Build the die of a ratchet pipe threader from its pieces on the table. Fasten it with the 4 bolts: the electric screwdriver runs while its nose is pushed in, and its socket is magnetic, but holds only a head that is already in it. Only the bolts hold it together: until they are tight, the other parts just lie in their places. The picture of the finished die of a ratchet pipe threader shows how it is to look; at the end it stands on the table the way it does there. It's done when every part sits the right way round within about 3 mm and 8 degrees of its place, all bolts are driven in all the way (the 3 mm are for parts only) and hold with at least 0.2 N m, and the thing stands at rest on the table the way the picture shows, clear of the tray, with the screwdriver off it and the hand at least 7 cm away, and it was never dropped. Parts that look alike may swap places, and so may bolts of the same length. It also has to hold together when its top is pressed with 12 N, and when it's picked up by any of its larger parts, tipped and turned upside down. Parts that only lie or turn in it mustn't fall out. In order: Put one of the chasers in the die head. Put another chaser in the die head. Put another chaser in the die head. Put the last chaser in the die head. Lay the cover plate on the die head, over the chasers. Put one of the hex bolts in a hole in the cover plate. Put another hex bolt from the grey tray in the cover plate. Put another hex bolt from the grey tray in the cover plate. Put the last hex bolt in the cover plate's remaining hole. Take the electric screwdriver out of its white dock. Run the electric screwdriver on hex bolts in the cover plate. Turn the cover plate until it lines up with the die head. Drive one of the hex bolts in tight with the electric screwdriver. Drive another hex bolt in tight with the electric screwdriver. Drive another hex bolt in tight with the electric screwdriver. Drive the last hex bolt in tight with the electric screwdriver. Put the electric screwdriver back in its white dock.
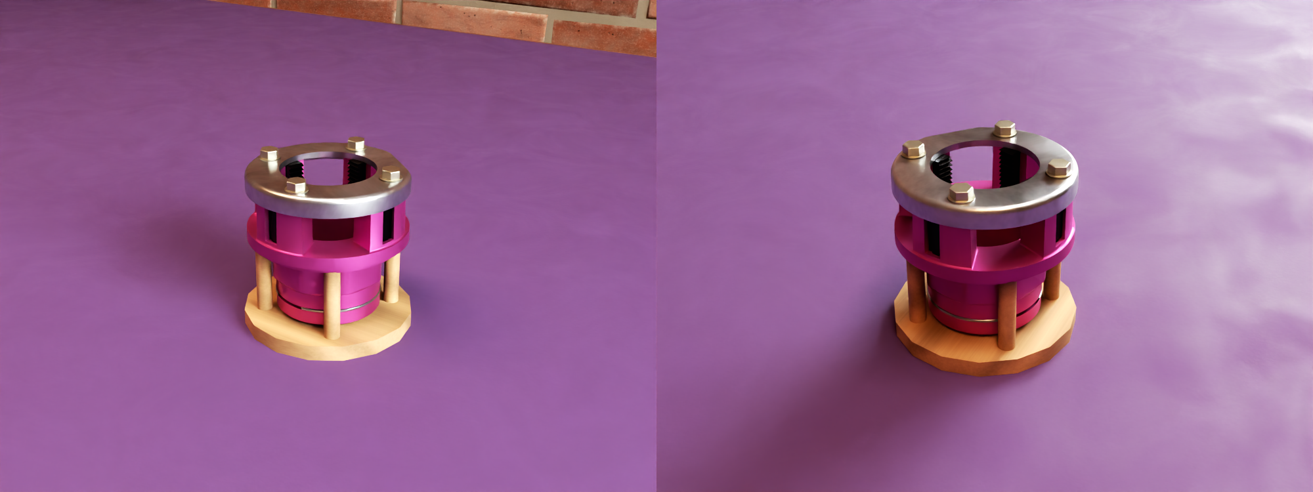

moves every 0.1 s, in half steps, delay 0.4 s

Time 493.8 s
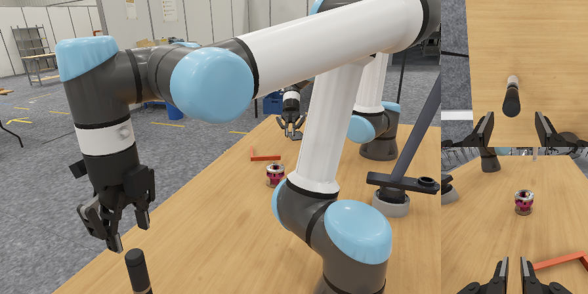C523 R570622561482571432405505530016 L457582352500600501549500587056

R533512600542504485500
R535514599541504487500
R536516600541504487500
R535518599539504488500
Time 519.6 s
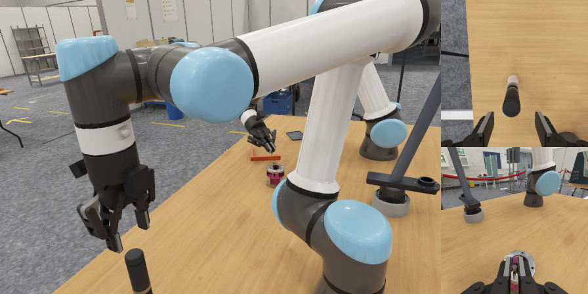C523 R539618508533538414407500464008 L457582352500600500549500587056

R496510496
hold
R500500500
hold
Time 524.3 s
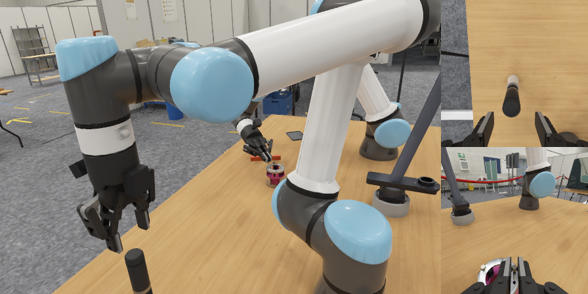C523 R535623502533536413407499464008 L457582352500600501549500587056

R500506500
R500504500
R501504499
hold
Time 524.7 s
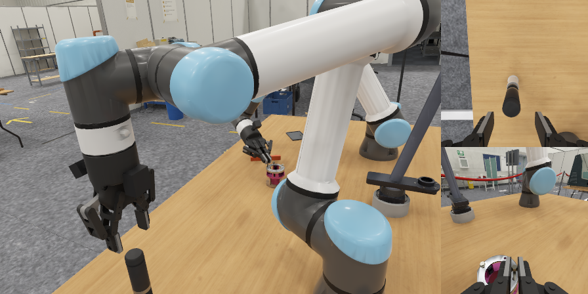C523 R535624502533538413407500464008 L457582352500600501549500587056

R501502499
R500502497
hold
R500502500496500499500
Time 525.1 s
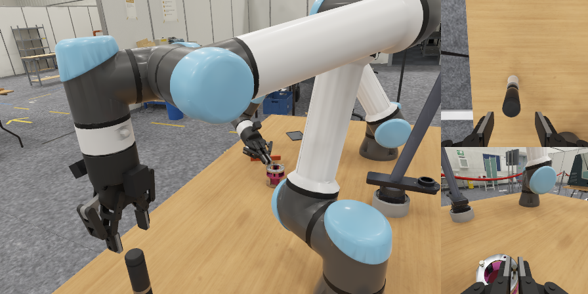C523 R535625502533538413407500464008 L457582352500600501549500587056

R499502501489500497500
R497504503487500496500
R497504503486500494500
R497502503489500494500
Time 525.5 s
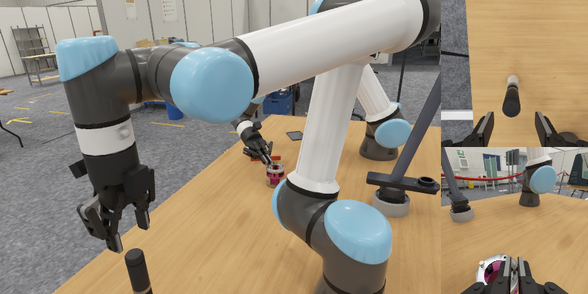C523 R535625501533537413407500464008 L457582352500600501549500587056

R499502501
hold
R500500500
hold
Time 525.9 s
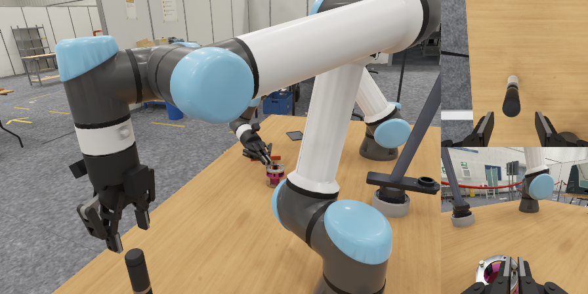C523 R535626502534527410407500464008 L457582352500600500549500587056

hold
R500500500499502501500
hold
R500500500500500500500
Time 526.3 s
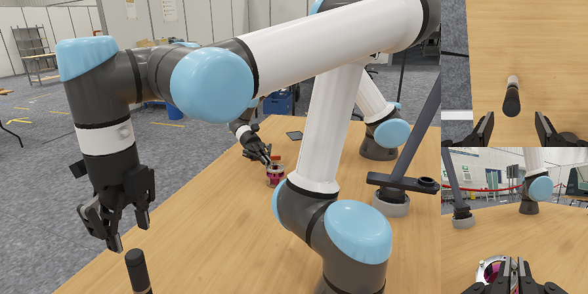C523 R535626502535527410407500464008 L457582352500600501549500587056

hold
hold
hold
hold
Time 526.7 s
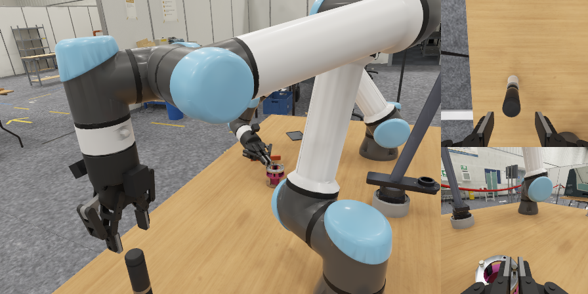C523 R535626502534527410406500465008 L457582352500600501549500587056

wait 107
R500502503491500497500
R497506506483500494500
R499508504486500494500
R500508503
hold
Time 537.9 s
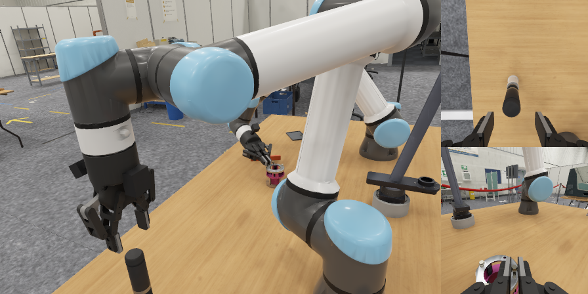C523 R535626502534526410406500465008 L457582351499600501549500587056

R500502500500500500514
R500500500500500500508
hold
hold
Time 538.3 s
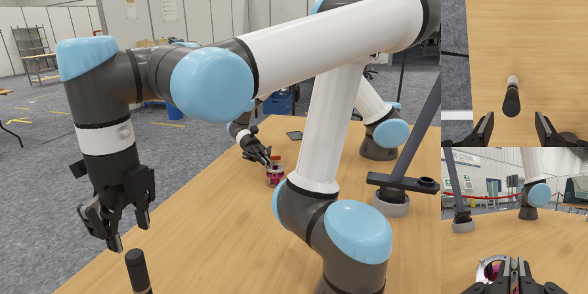C523 R535628503535518408406500465008 L457582352500600500549500587056

R500498503
R499490510
R496480521
R500478537503500500500
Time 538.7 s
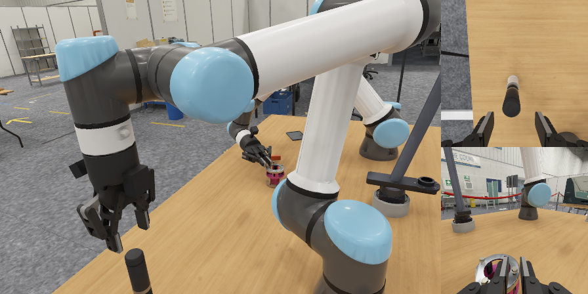C523 R535628503535518408406500465016 L457582352500600501549500587056

R508478552506500497500
R520480568514502491500
R533484580524504484500
R545490586534508480500
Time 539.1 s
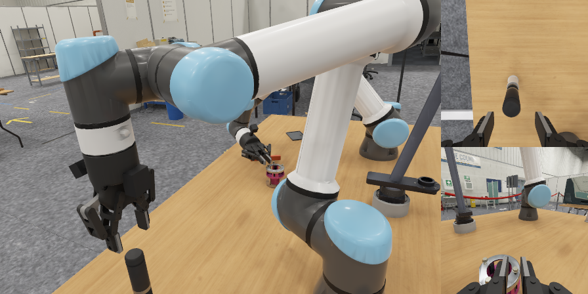C523 R534625506534518408406500465016 L457582352500600501549500587056

R550494589542512477500
R553496586548516474500
R555498584551518474500
R553502586549520476500
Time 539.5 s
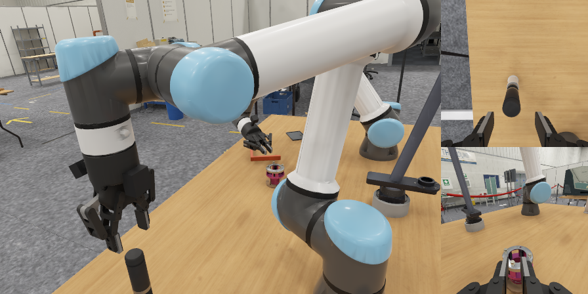C523 R540621522534528410406512468016 L457582352500600501549500587056

R552504590551524477493
R552506590549528478500
R552506593549530478500
R553506591549532481500
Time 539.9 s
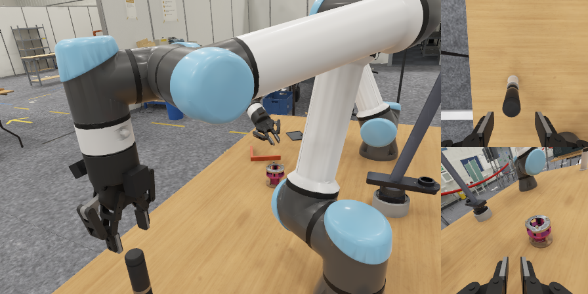C523 R551620541529552420408537490016 L457582352500600501549500587056

R555506587548532485500
R555506584547536487500
R554506582545538488491
R556510583545540491500
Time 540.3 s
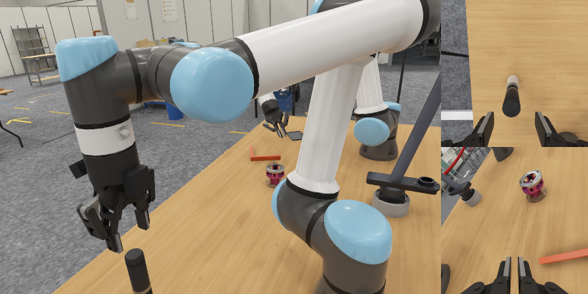C523 R562622562523573436417549526009 L457582351500600501549500587056

R555514584544540495500
R556514583542542497500
R557514581541542498500
R554516582538540501500
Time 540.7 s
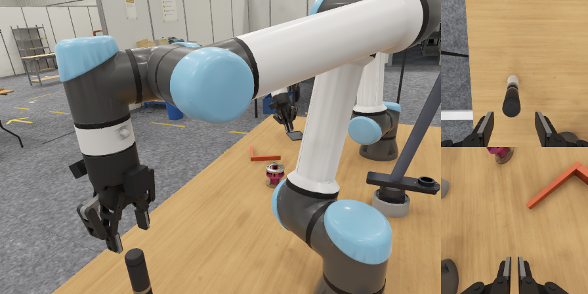C523 R575623581515589458435541563001 L457582352500600501549500587056

R552518582533536504500
R547520572527528504500
R544524560521520504500
R534528548514514503500
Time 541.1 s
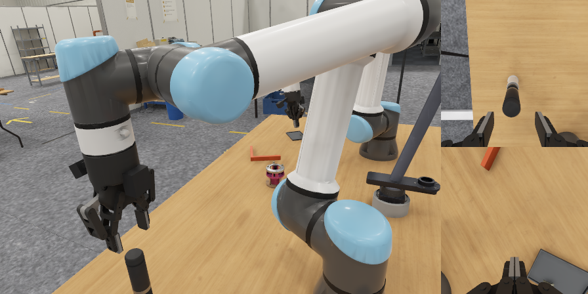C523 R587626599506598482460519590000 L457582352499600501549500587056

R524532535509508503500
R516530521506504500500
R507524510
R501514504
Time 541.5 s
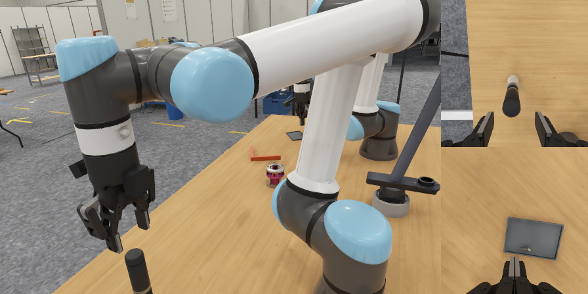C523 R597631614501600498479502598000 L457582352499600501549500587056

hold
R500500500
hold
hold
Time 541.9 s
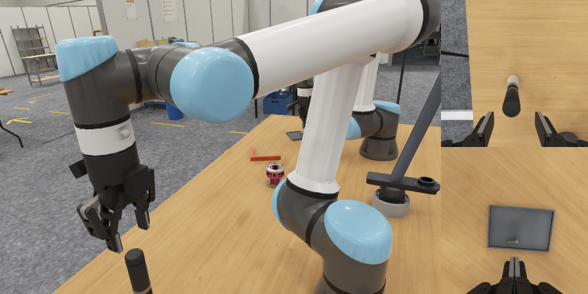C523 R600637618500600500482500598000 L457582352500600501549500587056

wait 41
R499506501
R499514501
R499522501
R499526501
R499526501
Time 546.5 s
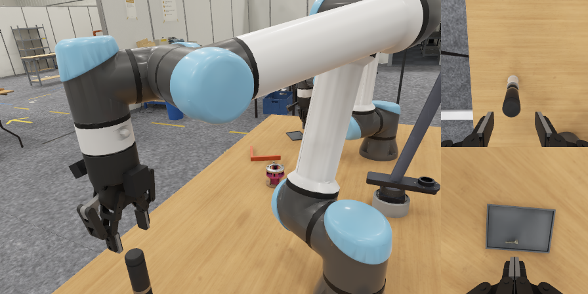C523 R600637618500600501482499598000 L457582352500600501549500587056

R501520501
R497514500
R492506500
R489500497
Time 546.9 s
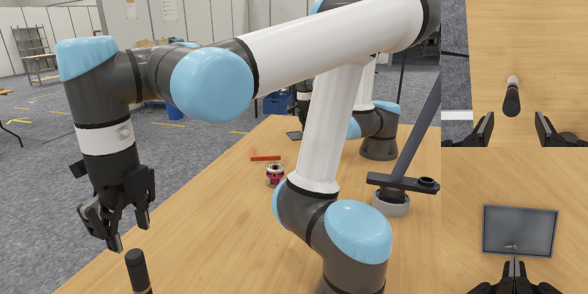C523 R600642619501600500482500598000 L457582352500600501549500587056

R489500497
R489502497
R487502499
R490500499
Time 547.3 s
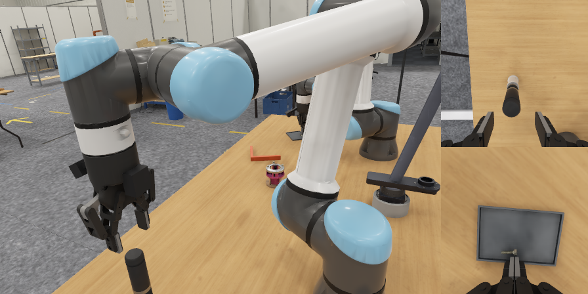C523 R598644619501600501482499598000 L457582352500600501549500587056

hold
hold
hold
hold
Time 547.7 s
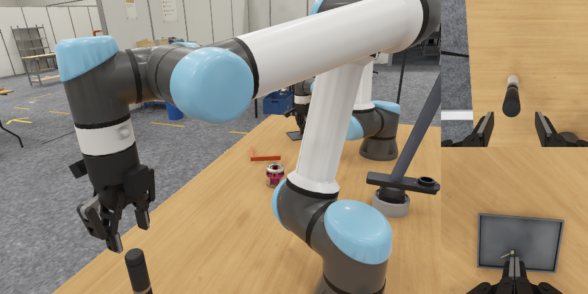C523 R596644618501600501482499598000 L457582352500600500549500587056

hold
hold
hold
hold
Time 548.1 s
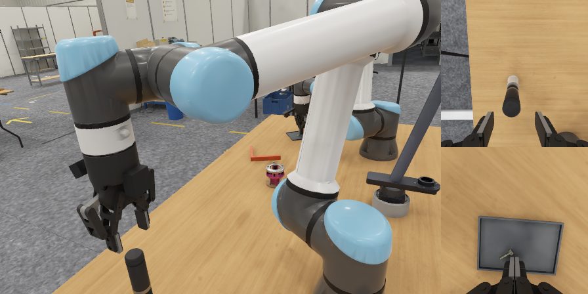C523 R596644618500600501482499598000 L457582352500600501549500587056

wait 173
R499498501
R501490501
R504482501
R501472501500502500500
R497466500500510500514
R494462497500530500508
R493464496499552501513
R489464497499564501500
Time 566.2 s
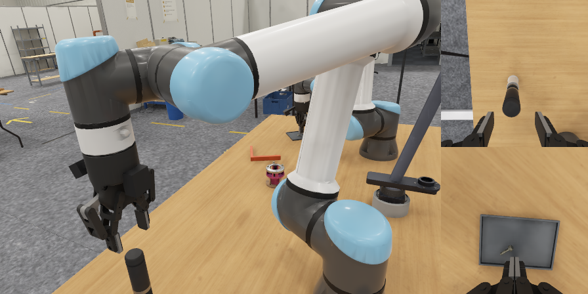C523 R596641618500600501482499598000 L457582352500600501549500587056

R489470497499564499500
R486484497499564499500
R484498499500562500500
R487518499500558500500
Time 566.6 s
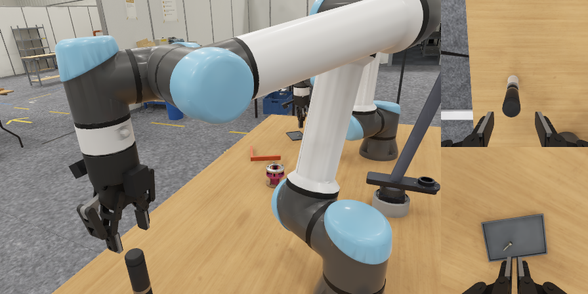C523 R594632618500600501517499599012 L457582352500600500549500587056

R493532499500550500500
R497536497500530500500
R499526499
R499514499
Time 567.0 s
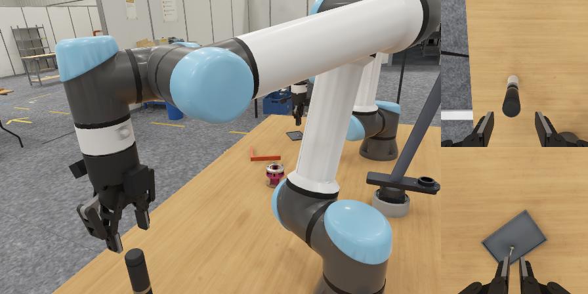C523 R591632617500600501560499580013 L457582352500600500549500587056

hold
hold
hold
hold
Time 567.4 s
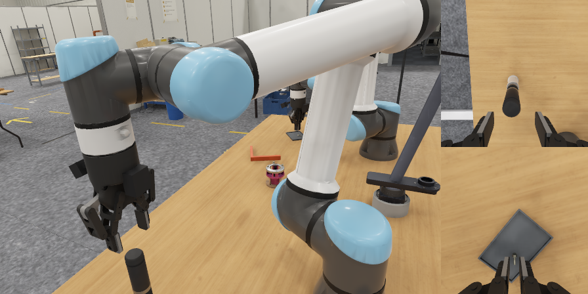C523 R591638617500600501570499571013 L457582352500600501549500587056

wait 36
R500508500
R500516500500498500500
R500524500
R500526500500498500500
R500524500
R499518501
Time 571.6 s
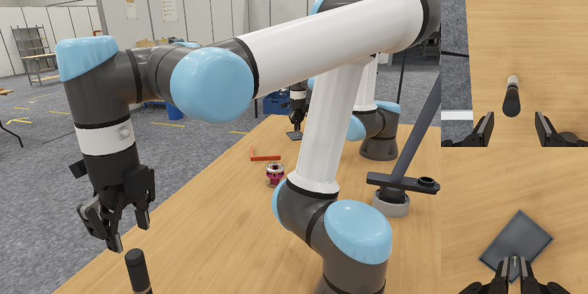C523 R591639617500600501570499572013 L457582352500600501549500587056

R499510501
hold
hold
R500500500500500500494
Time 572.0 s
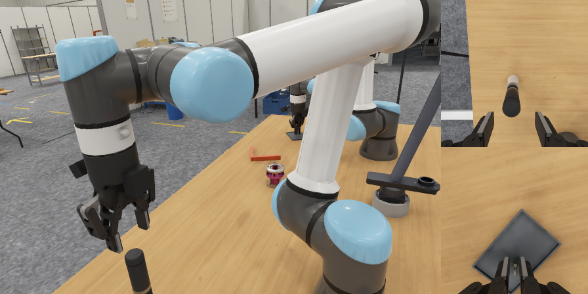C523 R591644617500600500569499573013 L457582352500600501549500587056

hold
hold
hold
hold
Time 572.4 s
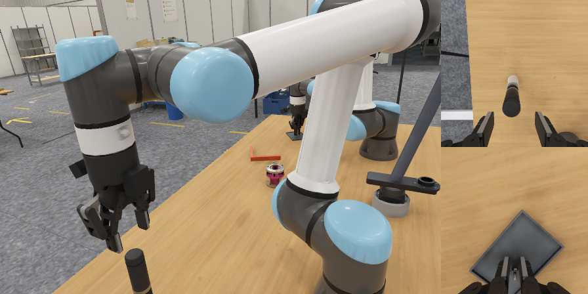C523 R590645617500600500569499573012 L457582352500600501549500587056

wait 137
R500492497500498500500
R499478493
R493464482501492499500
R484456468503478494500
R476456451501462490500
R473462434501450484500
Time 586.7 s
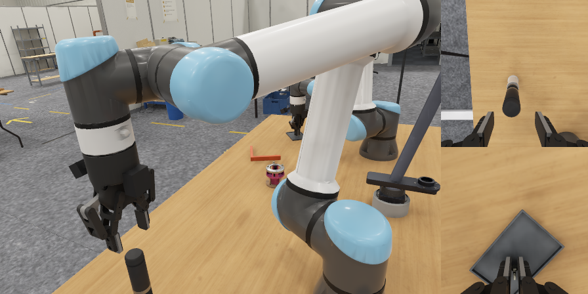C523 R590644617500600500568499573008 L457582352500600501549500587056

R472470428500442483500
R475474434498436482500
R478480439496436479500
R478482442493438479500
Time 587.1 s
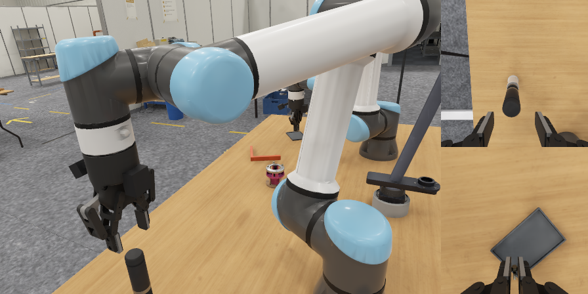C523 R587634608505600503551495586008 L457582352500600500549500587056

R477486444493440479500
R475488445491440477500
R478488445487438476500
R481486445486440478500
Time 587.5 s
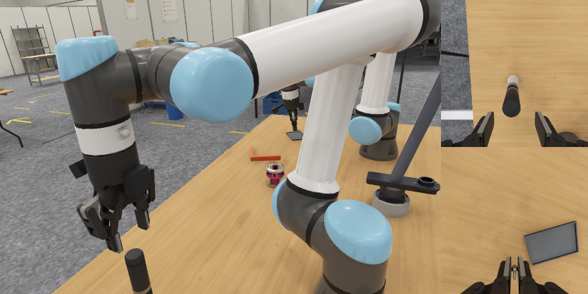C523 R581629593518598508505491600008 L457582352500600500549500587056

R480486446484442476500
R477488449483442475500
R476490451480444475500
R477492449479444473500
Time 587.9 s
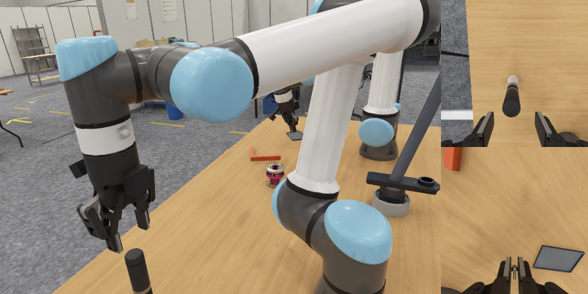C523 R576626581530594512458501591008 L457582352500600500549500587056

R478492448476444473500
R478490448476446473500
R477490446474448472500
R477492446473450471500
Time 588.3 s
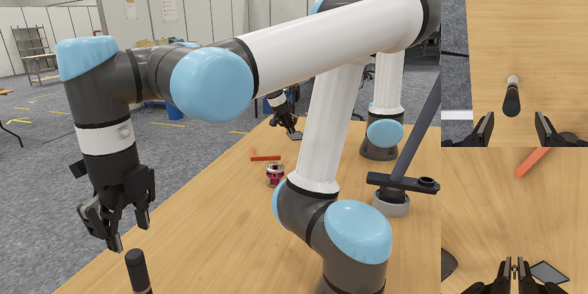C523 R571623569542589517425523562008 L457582352500600500549500587056

R478494445470450471500
R478492445469452469500
R478492445467452468500
R478492445466454469500
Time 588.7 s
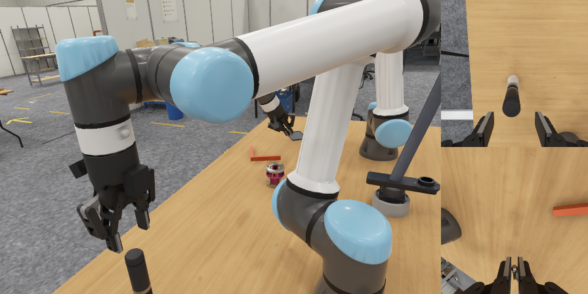C523 R567621557552583521415548521008 L457582352500600500549500587056

R477494444464456468500
R478494445463458466500
R480496444461458465500
R477498444460460466500
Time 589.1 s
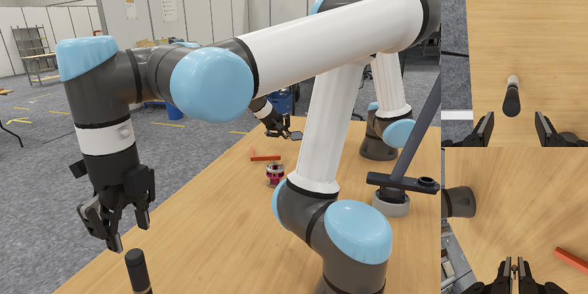C523 R562619545562574525429567477008 L457582352500600500549500587056

R474500444460462466500
R474500446459464465500
R475500445457466464500
R475498442456466462500
